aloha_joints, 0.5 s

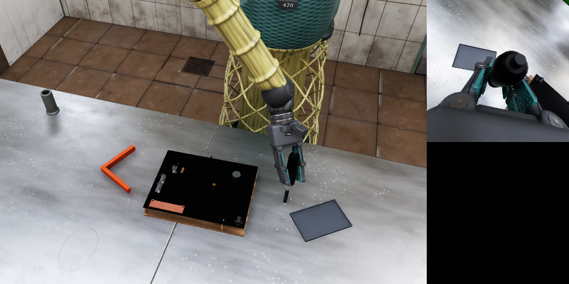R joints 120 10 34 120 28 39 -53, 703 39 902, 59 26 -77, 38 -93 -2, 29. Torso joints 697. Base. Camera 1410 -82 1762, -68 -9 -73, -13 99 0
[2.092, 0.176, 0.585, 2.103, 0.494, 0.680, -0.917, 0.26, 0.697, 0.000, 0.000, 0.000]

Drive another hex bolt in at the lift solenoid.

[2.089, 0.176, 0.585, 2.101, 0.490, 0.682, -0.916, 0.00, 0.697, 0.000, 0.000, 0.000]
